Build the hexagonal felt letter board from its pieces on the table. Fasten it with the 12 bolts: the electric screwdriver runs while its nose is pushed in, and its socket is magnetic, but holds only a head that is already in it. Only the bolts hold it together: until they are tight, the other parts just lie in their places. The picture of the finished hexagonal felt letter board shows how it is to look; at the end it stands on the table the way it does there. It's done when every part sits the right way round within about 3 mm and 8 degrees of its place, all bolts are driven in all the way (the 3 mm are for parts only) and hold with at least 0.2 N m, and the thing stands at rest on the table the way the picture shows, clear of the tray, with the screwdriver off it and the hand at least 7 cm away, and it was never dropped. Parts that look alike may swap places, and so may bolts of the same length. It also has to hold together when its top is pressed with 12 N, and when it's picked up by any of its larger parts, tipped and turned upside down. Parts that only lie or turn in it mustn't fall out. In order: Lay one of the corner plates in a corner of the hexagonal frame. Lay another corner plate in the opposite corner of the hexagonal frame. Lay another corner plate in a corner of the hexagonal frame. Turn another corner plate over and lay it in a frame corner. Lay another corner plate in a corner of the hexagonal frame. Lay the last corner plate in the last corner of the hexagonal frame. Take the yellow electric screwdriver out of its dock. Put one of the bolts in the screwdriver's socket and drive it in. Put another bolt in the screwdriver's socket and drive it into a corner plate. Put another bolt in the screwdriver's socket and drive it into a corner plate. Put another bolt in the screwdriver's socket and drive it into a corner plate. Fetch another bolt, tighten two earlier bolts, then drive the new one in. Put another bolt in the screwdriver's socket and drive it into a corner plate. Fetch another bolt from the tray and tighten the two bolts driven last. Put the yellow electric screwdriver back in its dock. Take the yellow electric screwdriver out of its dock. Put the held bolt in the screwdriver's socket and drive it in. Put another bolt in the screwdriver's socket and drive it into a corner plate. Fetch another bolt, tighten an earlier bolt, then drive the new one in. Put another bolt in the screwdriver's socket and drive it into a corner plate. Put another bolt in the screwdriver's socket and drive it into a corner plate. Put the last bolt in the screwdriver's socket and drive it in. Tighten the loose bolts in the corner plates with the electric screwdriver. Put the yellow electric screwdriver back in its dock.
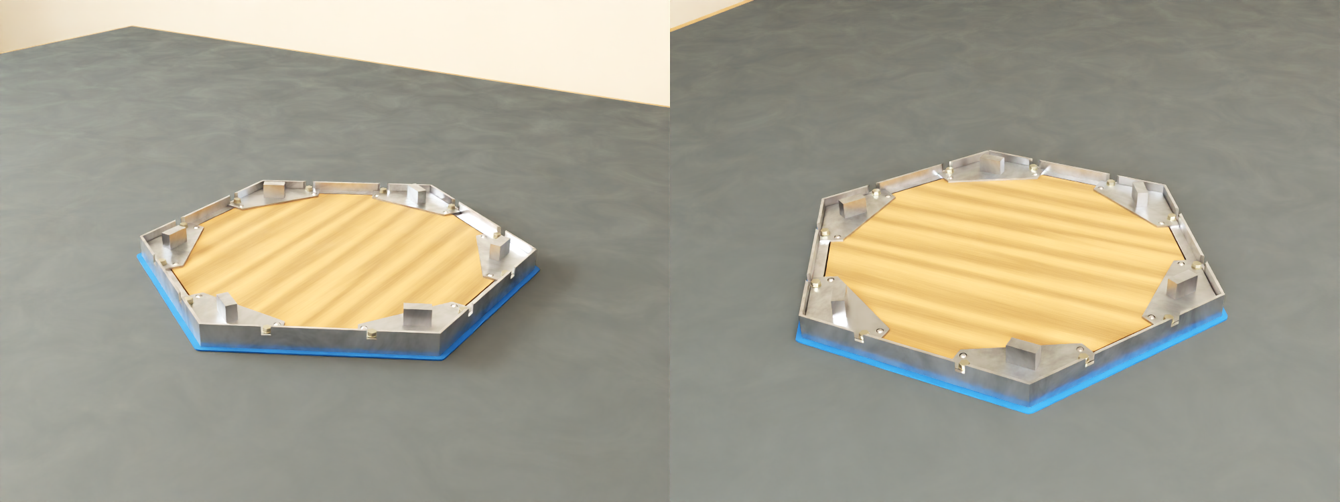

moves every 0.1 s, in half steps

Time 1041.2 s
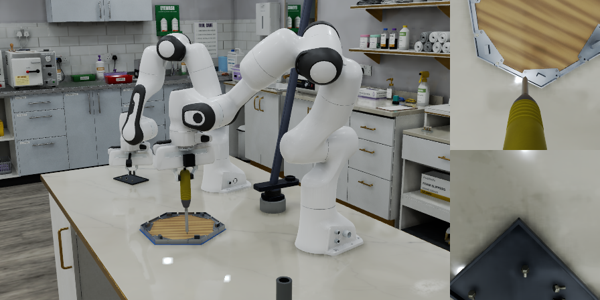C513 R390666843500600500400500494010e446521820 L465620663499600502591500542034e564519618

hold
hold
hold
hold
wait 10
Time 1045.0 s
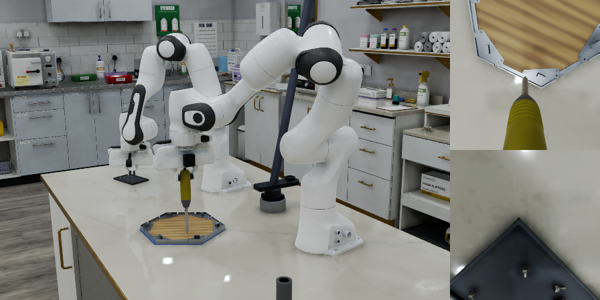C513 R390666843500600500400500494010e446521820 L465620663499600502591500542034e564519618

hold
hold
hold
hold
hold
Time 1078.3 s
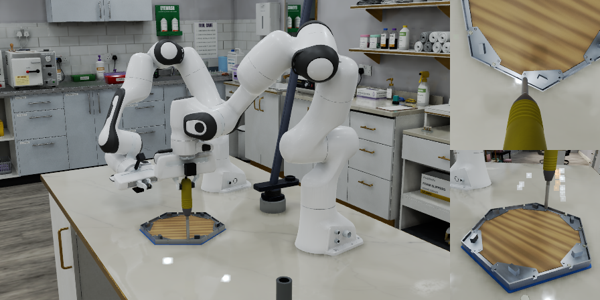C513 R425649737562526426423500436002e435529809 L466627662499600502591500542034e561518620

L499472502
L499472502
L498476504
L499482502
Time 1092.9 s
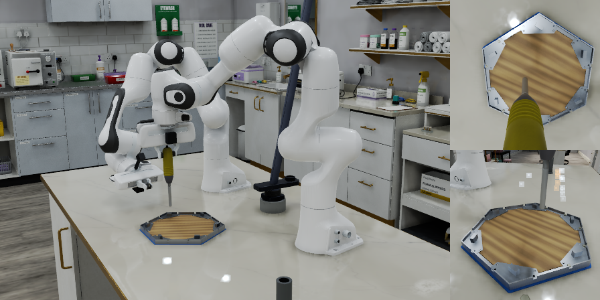C513 R425649737562526426423500436002e435529809 L447608697500600501589499546034e548513650

L469478549500498504500
L473484545
L469480558500498500500
L460476571
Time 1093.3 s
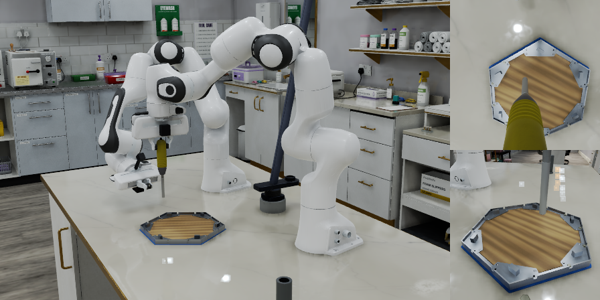C513 R425649737562526426423500436002e436529809 L440604709499600501588501548034e539516649

L455474580500498500500
L454472582502496501500
L456474579
L459478573501498503500
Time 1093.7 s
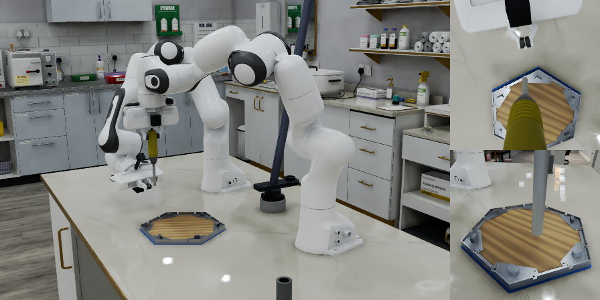C513 R425649736562526426423500436002e435529809 L432599724499600502586500550034e523525651

L467484562499498502500
L474492547
L483500529
L493504514
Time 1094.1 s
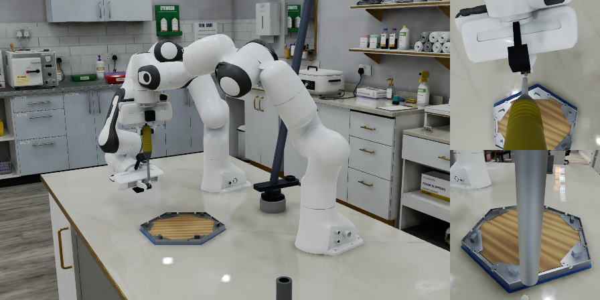C513 R425649737562526426423500436002e435529809 L425597737499600501586501551034e515532657

L498502504
hold
L500498500
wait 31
L500500500
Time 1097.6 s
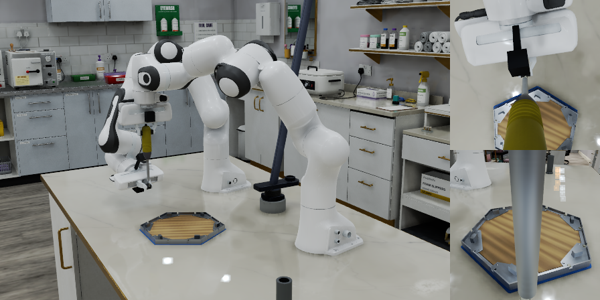C513 R425649737562526426423500436002e435529809 L424598737498600501586501551034e515532657

L502504501
L503508499
L503508499
L501506498
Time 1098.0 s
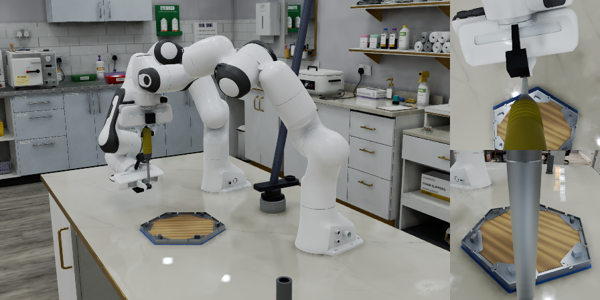C513 R425649737562526426423500436002e435529809 L425600737498600501586501551034e515532657

L500504500
L500502500
L500500500
L500500500
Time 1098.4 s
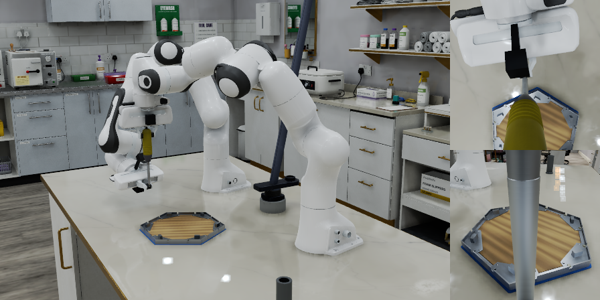C513 R425649737562526426423500436002e435529809 L425601737498600501586501551034e514532657

L500500500
hold
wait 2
L502500501
hold
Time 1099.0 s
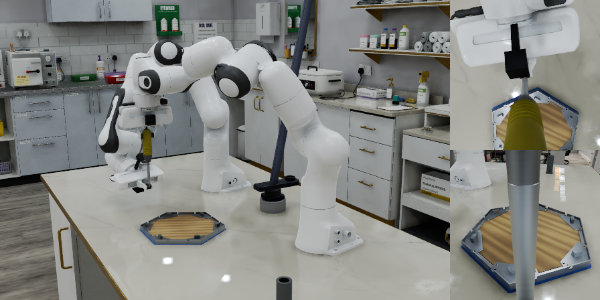C513 R425649737562526426423500436002e435529809 L425601737498600501586501551034e514532657

L500500500
hold
L500502500
hold
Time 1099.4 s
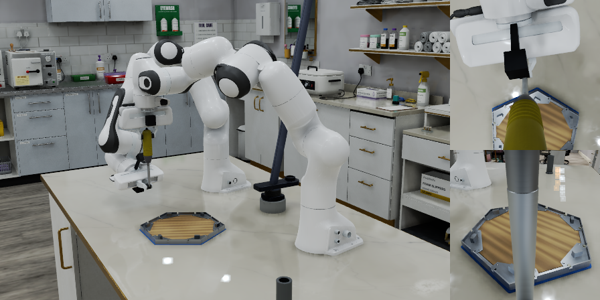C513 R425649737562526426423500436002e435529809 L425602737498600501586501551034e514532657

hold
R500498500
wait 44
R500500500500500500515
R500500500500500500508
hold
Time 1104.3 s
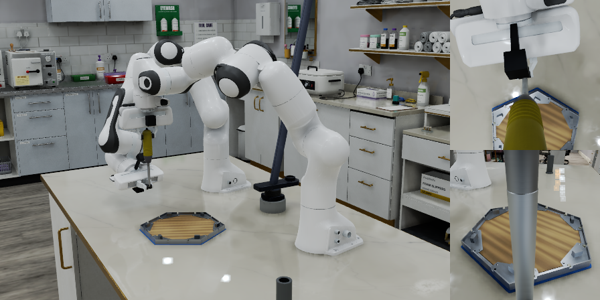C513 R425649737562526426423500436013e435529809 L425602737498600501586501551034e514532657

hold
hold
hold
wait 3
R496502503 L500496500
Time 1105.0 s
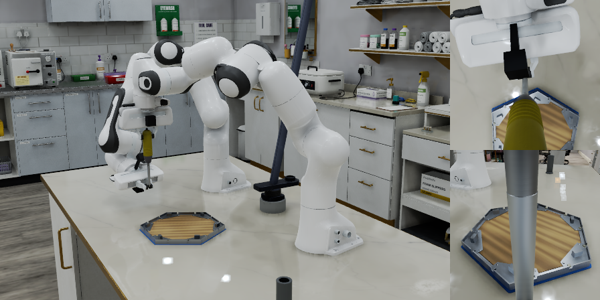C513 R425649737562526426423500436010e435529809 L425602737498600501586501551034e514532657

R494502508 L500492500
R489504517498498504500 L502488496
R484506528496496512504 L507486490
R476508548494492526500 L521490477
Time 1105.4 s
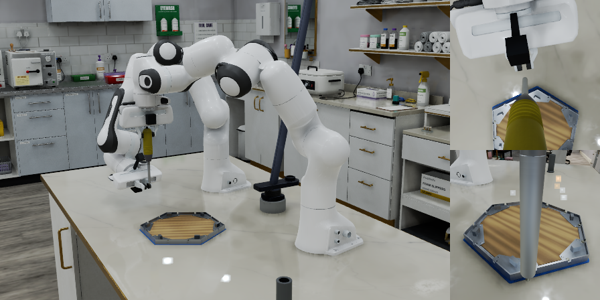C513 R423650740562527426424496435010e435529810 L426600737498600501586501551034e516531656

R469508565488488541500 L532496462
R467510580486480555497 L545504446e552460468
R468512591485474566500 L554514433
R465512597484466572500 L560518425501498498500
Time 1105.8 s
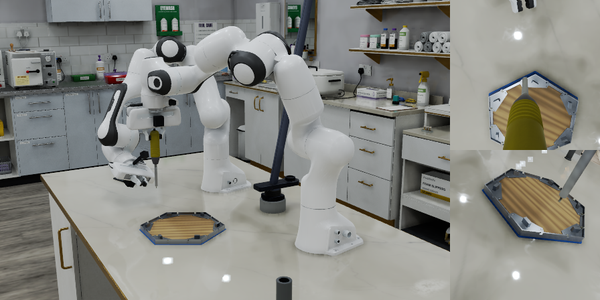C513 R416652757558543431442461428011e440525814 L435601726497600502586501551034e527522651

R467512597484462572500 L563518424
R470510586489464562500 L555516431
R475508572493466550500 L546514445
R478508563494468544500 L540516451e597478609
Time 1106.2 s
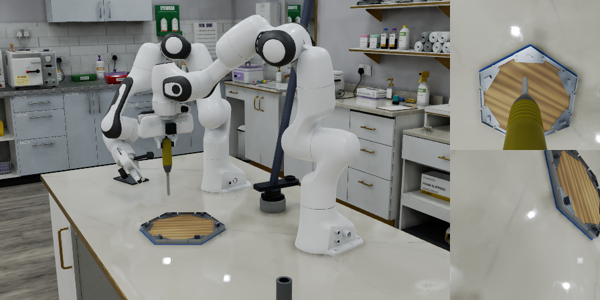C513 R409654776550562440488436424011e446521817 L447605711498600503586500551034e547513656

R474510570495464546500 L545520446496500498500
R468512587495454555500 L551516434
R464512598495444558500 L558514424e592510575
R463512600498440557500 L563516424499498502500
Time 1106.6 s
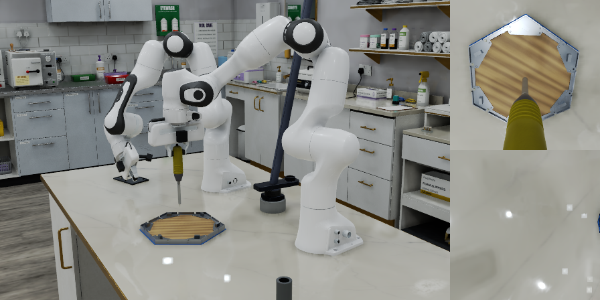C513 R402657794541577451539437433011e450519819 L458609698499600502586500551034e568513679

R463512600499438555500 L562518426
R465512601503436553500 L562520426
R465510601504432549500 L561522428e552512517
R462510602508430547500 L557524430
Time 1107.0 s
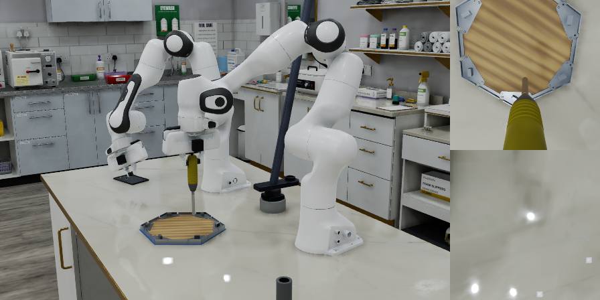C513 R395659816527591467586462466011e451519823 L471614682498600502586501551034e582516684

R462512602512428542500e497504528 L549524442
R463512600514428538500 L540522455
R464512598514428534500 L525520472
R467512597518430531500 L512514486
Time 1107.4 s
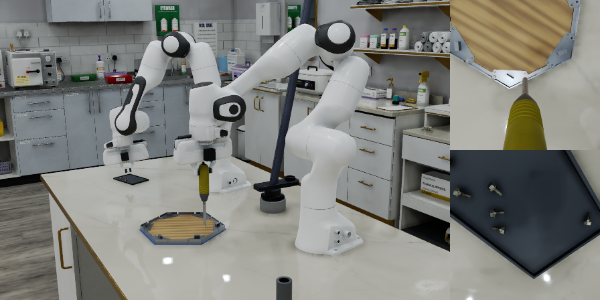C513 R387661835514598484599488511011e450520829 L480618672498600502586500551034e588517684

R472516582517440524500 L505508494
R478520561516454517500
R486518538512470511500 L500500500
R493514519506486505500
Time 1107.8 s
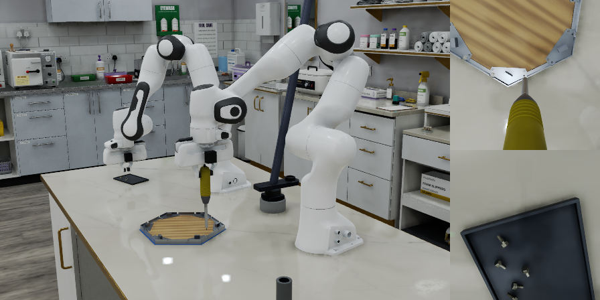C513 R382665852501600499586499551011e447523834 L481620671499600502586500552034e588517684

R496510507
hold
hold
hold
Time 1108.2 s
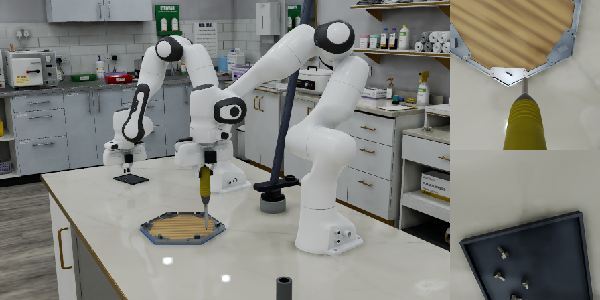C513 R381666853500600500585500553011e446524835 L481620671499600502586500552034e587517684

hold
hold
hold
hold
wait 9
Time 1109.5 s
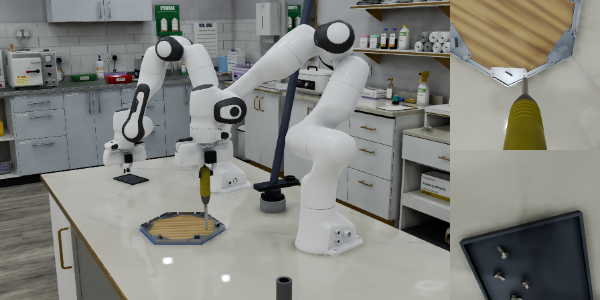C513 R381666853500600500585500553011e446524835 L481620671499600502586500552034e587517684

hold
hold
hold
hold
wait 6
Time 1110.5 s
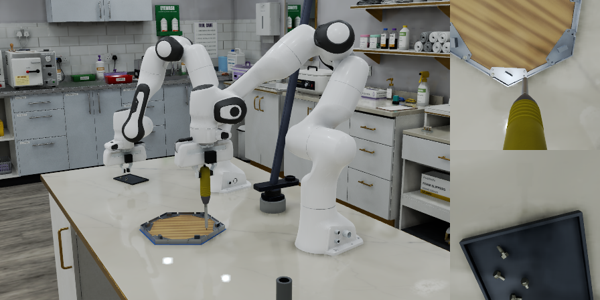C513 R381666853500600500585500553011e446524835 L481620671499600502586500552034e587517684

hold
hold
hold
hold
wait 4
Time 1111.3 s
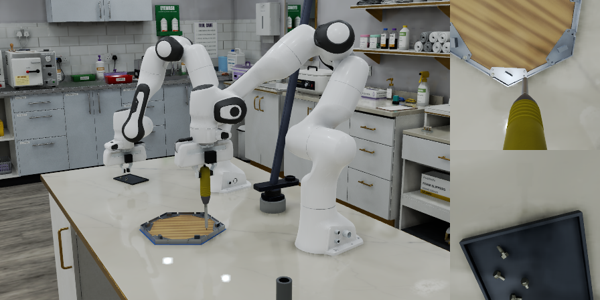C513 R381666853500600500585500553011e446524835 L481620671499600502586500552034e587517684

hold
hold
hold
hold
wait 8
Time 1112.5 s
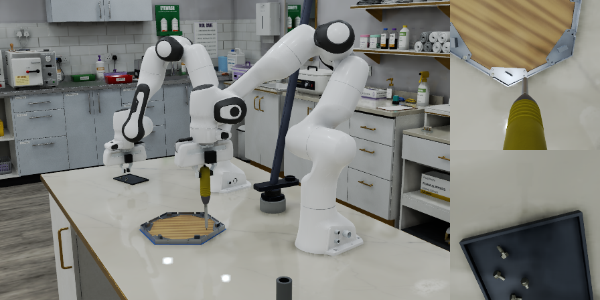C513 R381666853500600500585500553011e446524835 L481620671499600502586500552034e587517684

hold
hold
hold
hold
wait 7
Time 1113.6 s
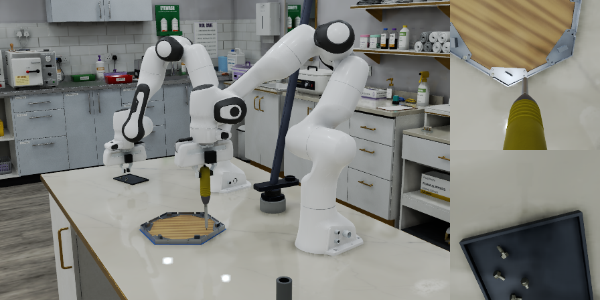C513 R381666853500600500585500553011e446524835 L481620671499600502586500552034e587517684

hold
hold
hold
hold
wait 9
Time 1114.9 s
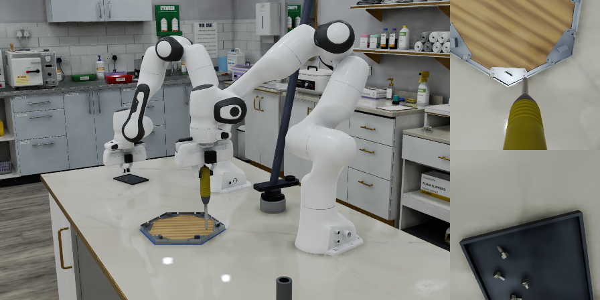C513 R381666853500600500585500553011e446524835 L481620671499600502586500552034e587517684

hold
hold
hold
hold
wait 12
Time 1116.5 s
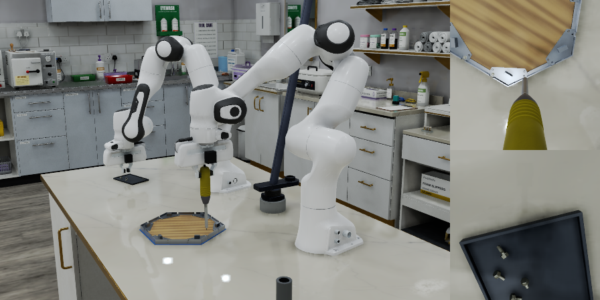C513 R381666853500600500585500553011e446524835 L481620671499600502586500552034e587517684

hold
hold
hold
hold
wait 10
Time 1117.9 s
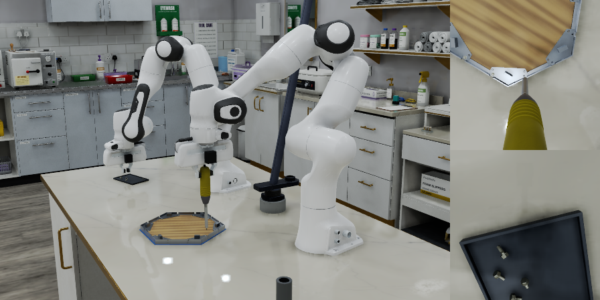C513 R381666853500600500585500553011e446524835 L481620671499600502586500552034e587517684

hold
hold
hold
hold
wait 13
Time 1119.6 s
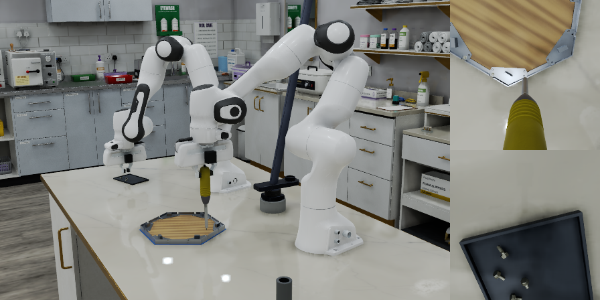C513 R381666853500600500585500553011e446524835 L481620671499600502586500552034e587517684

hold
hold
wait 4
R500504500500498500500 L499504497
R499510502 L500512496
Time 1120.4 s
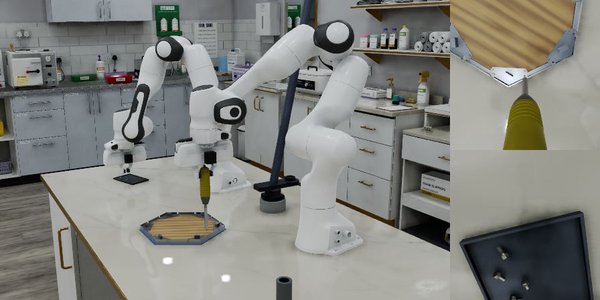C513 R381667853500600500585500553011e445524835 L480621671499600502586500552034e587517684

R500518500500498500500 L502516496
R500522500 L500516500e487498500
R500522500500498500500 L498514499
R500520500500498500500 L501510498
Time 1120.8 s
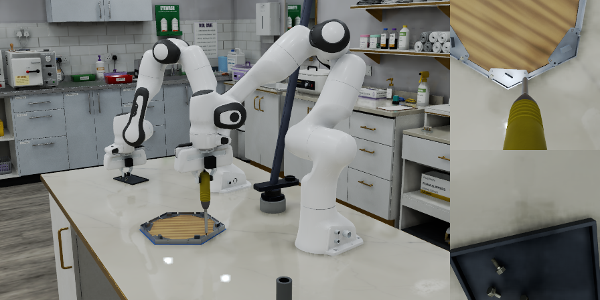C513 R381671853501600500584499554011e442527836 L480624670499600502586500551034e584516683

R497514501 L501504498
R499510502 L500502500
R500506500 L500502500
R500504500
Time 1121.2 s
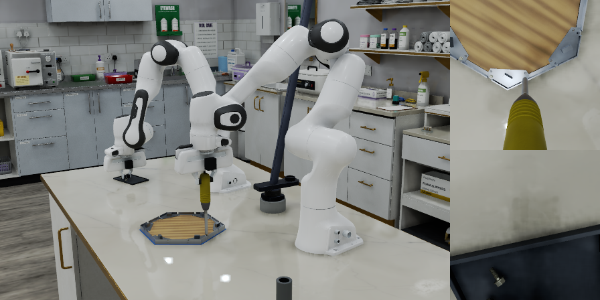C513 R381673853500600500584500555011e440529837 L480625670499600502586500551034e583516683

R500502500 L500500500
R500502500 L500500500
L500502500
hold
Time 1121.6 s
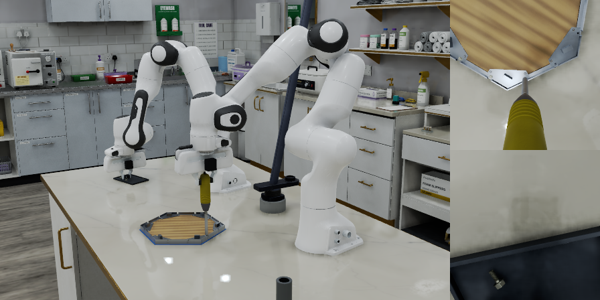C513 R381674853500600500584500555011e440529837 L480626670499600502586500551034e583516683

L500500500
L500500500
hold
L500500500
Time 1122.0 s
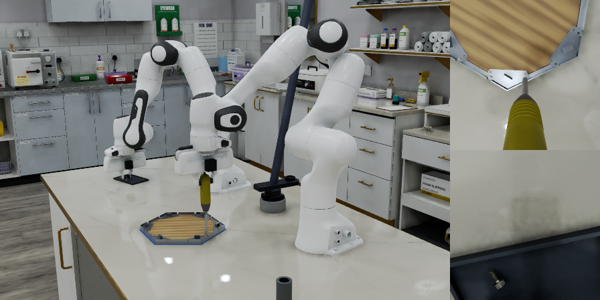C513 R381674853500600500584500555011e440529837 L481626670499600502586500551034e582515683

hold
hold
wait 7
R500500500500498500497
R500500500500498500504
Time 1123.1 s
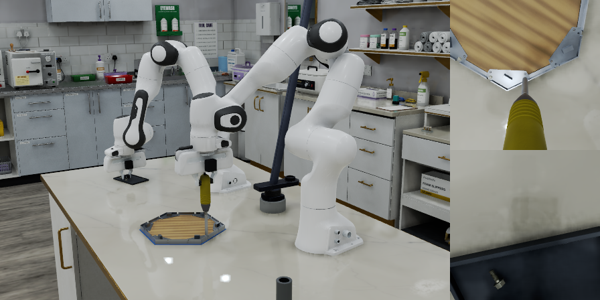C513 R381674853500600500583500555011e440529837 L481626670499600502586500551034e582515683

hold
hold
hold
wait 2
R500498500
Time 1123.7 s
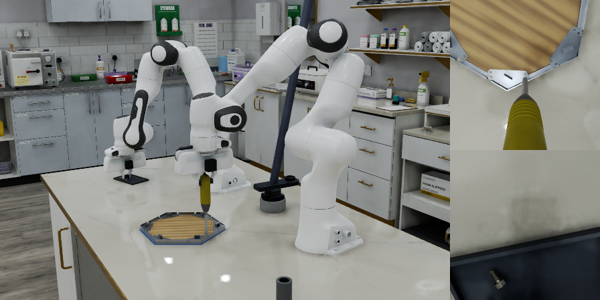C513 R381674853500600500583500555007e440529837 L480626670499600502586500551034e582515683

R500496500
R500492500
R500492500
R500492500
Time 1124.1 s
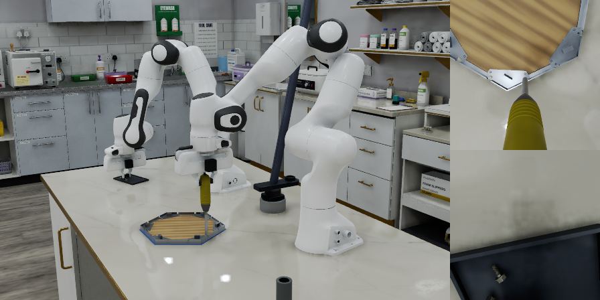C513 R381672853500600500583500555007e441528837 L480626670499600502586500551034e582515683

R500494500
R500494500
hold
R500500500
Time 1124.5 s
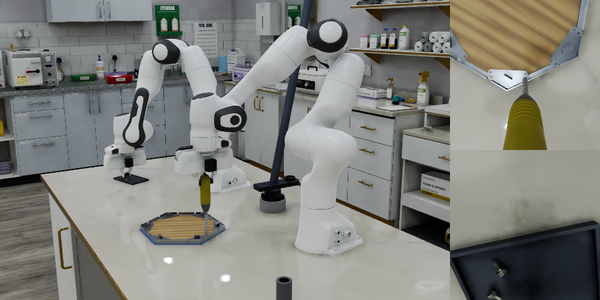C513 R381671853500600500583500555007e442527837 L481626670499600502586500551034e582515683

hold
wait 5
R502500501500502500500 L500502500
R506500505 L500506500
R511502510500502500500 L500508500
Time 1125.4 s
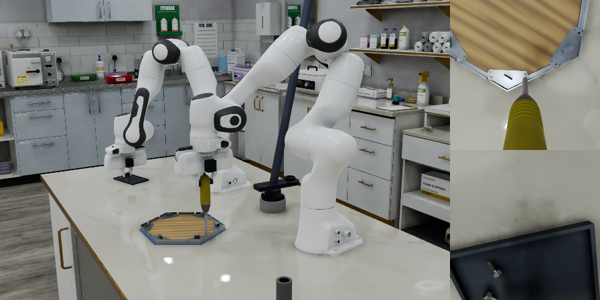C513 R382671854500600500584500555007e442527837 L480627670499600502586500551034e582515682

R511506510500504500500 L500510500
R508508506 L500510500
R504508502
R500506500
